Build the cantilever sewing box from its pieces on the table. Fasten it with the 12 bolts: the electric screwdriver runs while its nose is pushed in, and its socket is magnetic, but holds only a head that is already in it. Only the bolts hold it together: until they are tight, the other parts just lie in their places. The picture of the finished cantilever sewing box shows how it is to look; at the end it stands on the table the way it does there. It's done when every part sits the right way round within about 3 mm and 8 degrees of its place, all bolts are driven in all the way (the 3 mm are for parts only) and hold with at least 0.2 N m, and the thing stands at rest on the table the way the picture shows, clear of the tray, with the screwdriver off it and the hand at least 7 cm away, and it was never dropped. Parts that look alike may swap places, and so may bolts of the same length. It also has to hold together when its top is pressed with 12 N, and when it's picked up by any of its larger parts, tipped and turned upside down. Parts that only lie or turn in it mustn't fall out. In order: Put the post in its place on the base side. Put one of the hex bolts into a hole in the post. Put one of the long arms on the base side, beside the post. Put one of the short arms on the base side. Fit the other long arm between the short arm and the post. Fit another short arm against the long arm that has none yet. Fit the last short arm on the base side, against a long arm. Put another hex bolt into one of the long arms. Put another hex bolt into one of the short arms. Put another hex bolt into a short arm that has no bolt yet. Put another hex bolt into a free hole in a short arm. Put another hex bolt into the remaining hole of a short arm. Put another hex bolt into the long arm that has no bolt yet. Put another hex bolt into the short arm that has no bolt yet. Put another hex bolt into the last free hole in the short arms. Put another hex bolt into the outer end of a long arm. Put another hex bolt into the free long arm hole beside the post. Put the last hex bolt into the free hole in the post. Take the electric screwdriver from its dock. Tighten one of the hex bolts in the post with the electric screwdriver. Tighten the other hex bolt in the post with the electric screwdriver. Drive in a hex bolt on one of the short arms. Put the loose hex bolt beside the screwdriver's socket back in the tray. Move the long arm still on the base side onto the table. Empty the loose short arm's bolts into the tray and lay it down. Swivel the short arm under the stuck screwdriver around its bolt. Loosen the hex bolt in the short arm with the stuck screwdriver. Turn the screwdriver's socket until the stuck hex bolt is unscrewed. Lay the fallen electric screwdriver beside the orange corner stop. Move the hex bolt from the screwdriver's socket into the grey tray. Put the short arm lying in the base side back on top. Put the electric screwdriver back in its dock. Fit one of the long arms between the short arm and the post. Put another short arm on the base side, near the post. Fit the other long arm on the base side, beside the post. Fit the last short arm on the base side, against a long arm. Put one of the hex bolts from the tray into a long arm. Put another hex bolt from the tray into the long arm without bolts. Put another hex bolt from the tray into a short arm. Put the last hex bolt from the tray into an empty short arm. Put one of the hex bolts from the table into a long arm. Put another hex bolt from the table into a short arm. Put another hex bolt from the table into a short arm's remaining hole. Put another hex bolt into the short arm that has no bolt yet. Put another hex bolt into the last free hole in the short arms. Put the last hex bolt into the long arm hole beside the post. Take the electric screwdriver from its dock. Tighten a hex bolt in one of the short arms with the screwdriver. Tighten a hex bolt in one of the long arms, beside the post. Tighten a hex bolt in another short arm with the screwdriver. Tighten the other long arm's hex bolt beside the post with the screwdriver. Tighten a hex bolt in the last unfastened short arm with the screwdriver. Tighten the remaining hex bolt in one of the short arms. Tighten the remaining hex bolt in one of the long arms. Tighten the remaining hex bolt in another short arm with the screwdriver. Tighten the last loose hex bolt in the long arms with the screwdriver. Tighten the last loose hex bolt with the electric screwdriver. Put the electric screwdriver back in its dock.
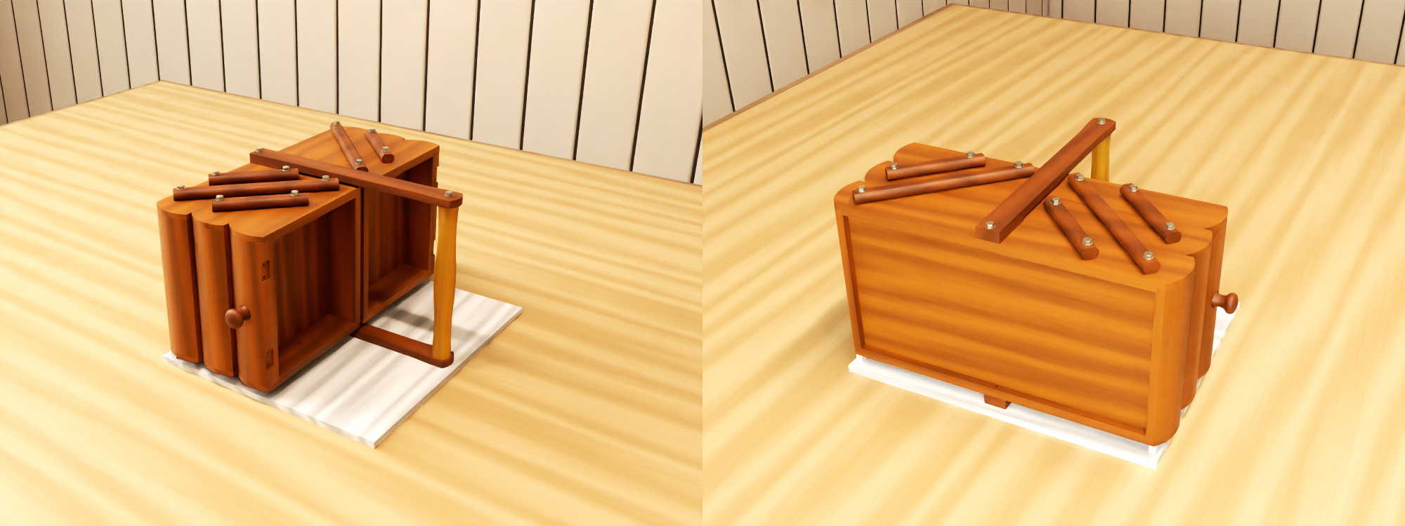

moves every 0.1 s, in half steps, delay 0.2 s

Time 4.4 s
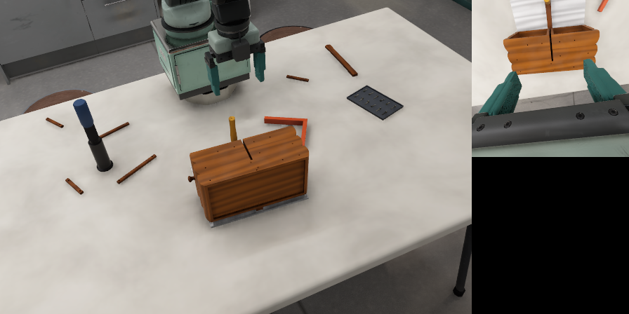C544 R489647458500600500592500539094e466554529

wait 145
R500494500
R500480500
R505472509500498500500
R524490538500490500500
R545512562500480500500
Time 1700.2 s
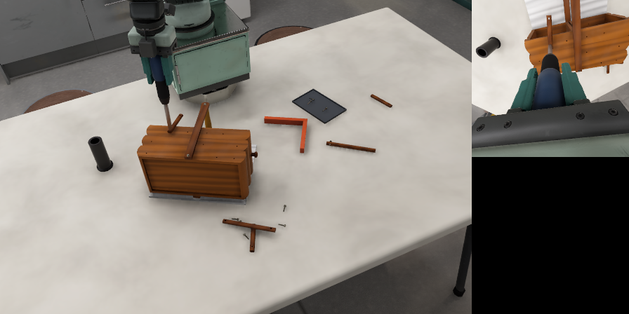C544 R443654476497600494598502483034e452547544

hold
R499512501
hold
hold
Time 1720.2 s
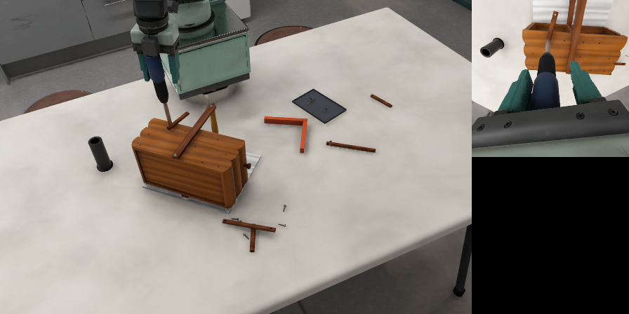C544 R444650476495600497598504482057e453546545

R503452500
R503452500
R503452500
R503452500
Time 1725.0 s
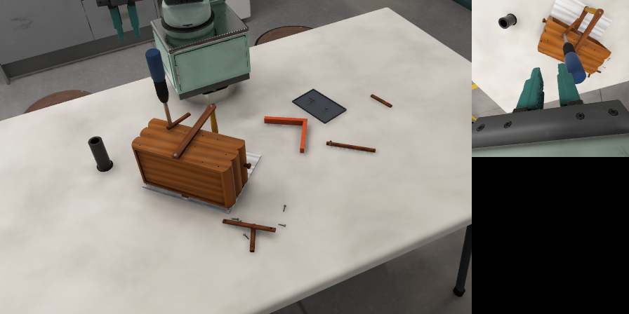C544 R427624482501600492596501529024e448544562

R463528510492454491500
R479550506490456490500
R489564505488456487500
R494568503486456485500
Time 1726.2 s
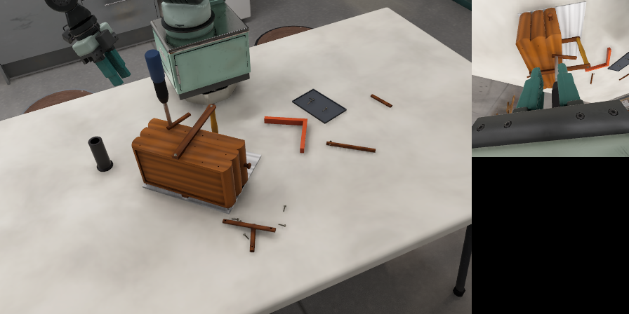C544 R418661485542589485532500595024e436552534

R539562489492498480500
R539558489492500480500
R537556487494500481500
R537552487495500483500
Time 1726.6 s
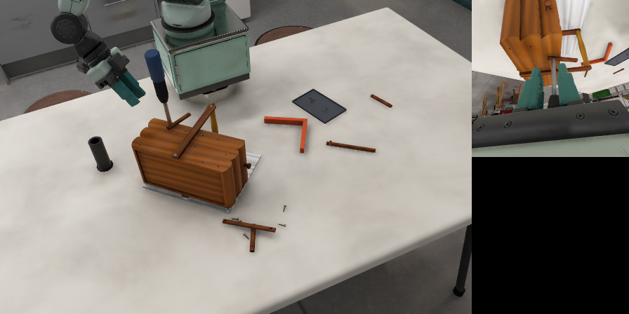C544 R426675482556581482530501595024e428559523

R531540490495500489500
R527530491497500494500
R521520494
R514512495
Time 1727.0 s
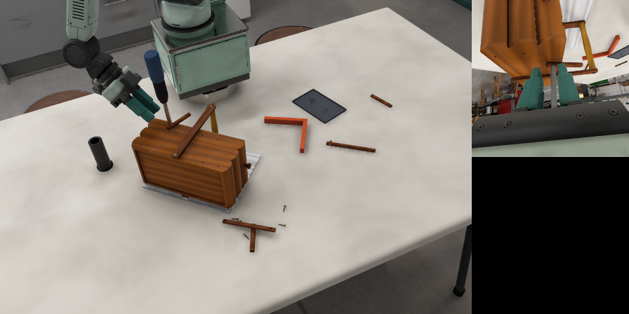C544 R434684480563575480530501596024e423567515

R507506499
hold
hold
hold
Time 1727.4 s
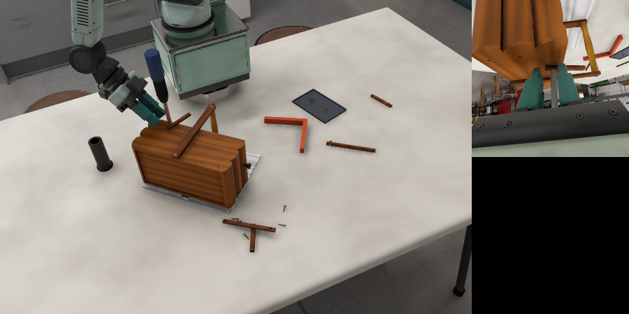C544 R436686479563575480530501596024e423567514

hold
hold
hold
hold
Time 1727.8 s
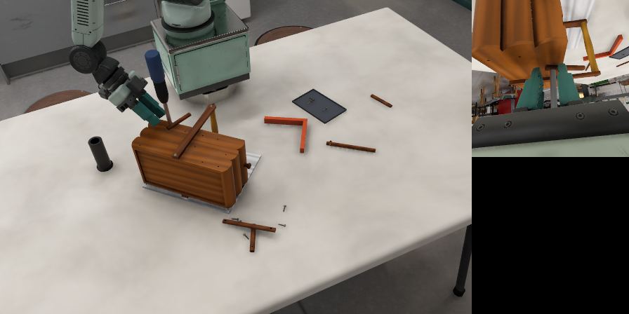C544 R436686479563575480530501595024e423567514

hold
hold
hold
hold
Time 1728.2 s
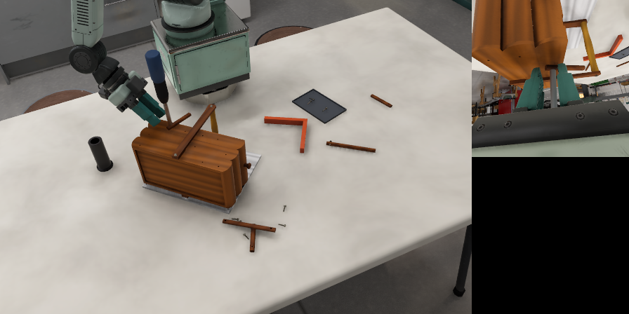C544 R436686479563575480530501595024e423567514

hold
hold
hold
hold
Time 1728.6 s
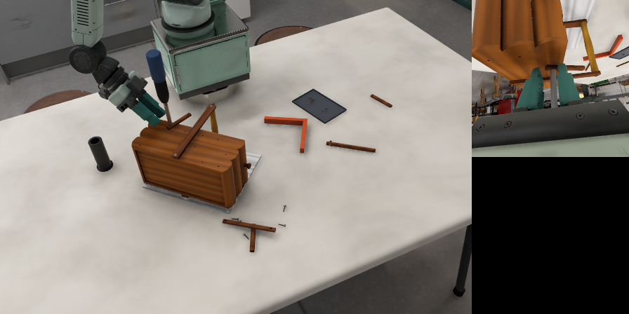C544 R436686479563575480530501595024e423567514

hold
hold
hold
hold
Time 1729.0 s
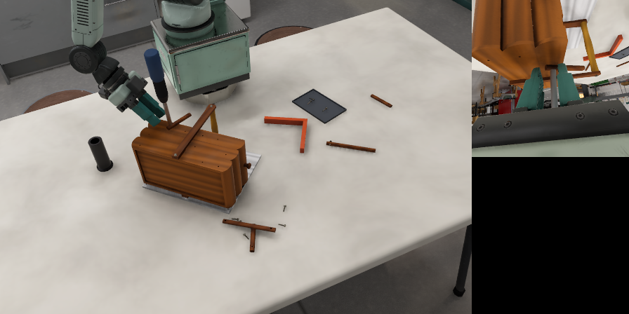C544 R436686479563575480530501595024e423567514

hold
hold
hold
hold
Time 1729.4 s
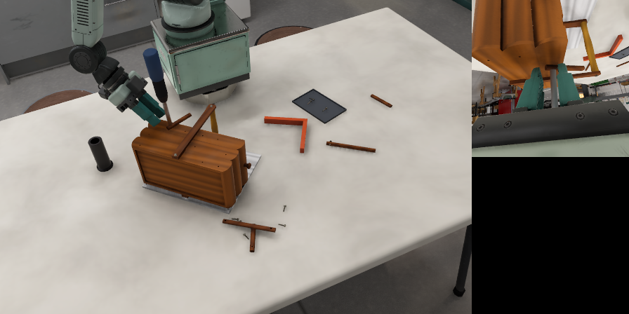C544 R436686479563575480530501595024e423567514

hold
hold
hold
hold
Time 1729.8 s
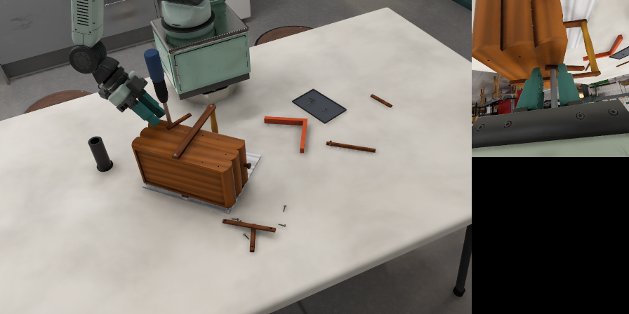C544 R436686479563575480530501595024e423567514

hold
hold
hold
hold
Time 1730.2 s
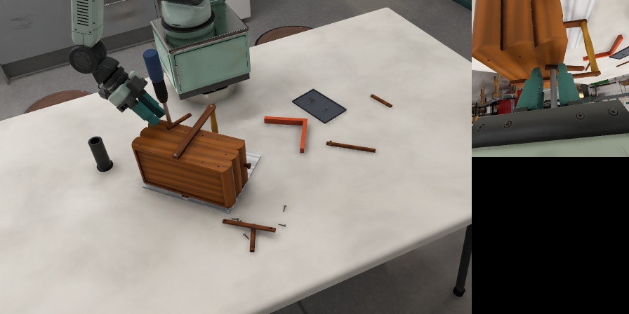C544 R436686479563575480530501595024e423567514

hold
hold
hold
hold
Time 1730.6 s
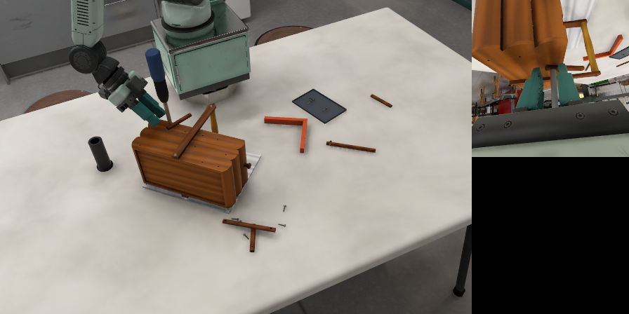C544 R436686479563575480530501595024e423567514

hold
hold
hold
hold
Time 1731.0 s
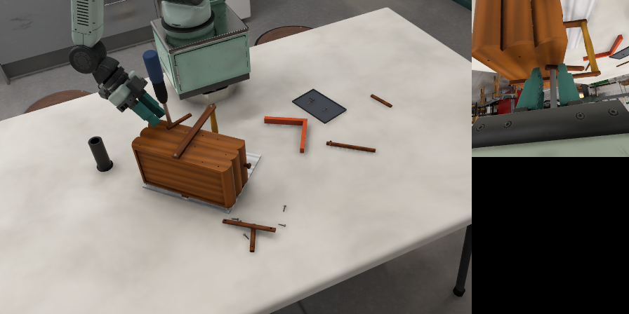C544 R436686479563575480530501595024e423567514

hold
hold
hold
hold
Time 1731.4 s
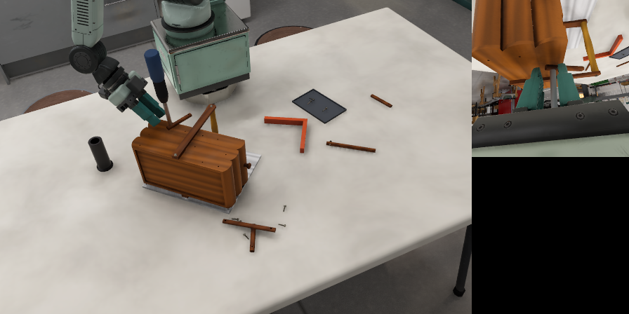C544 R436686479563575480530501595024e423567514

hold
hold
hold
hold
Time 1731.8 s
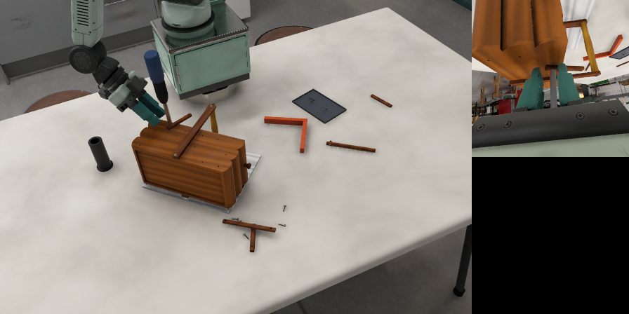C544 R436686479563575480530501595024e423567514

R501500499
R504500499
R509500497
R509500497
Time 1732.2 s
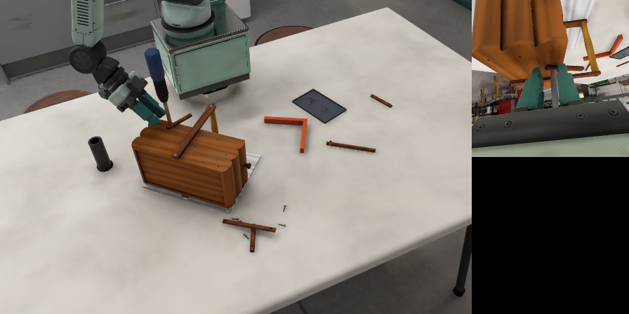C544 R436686479563575480530501595024e423567514

R509500497
R509500497
R509500497
R509500497
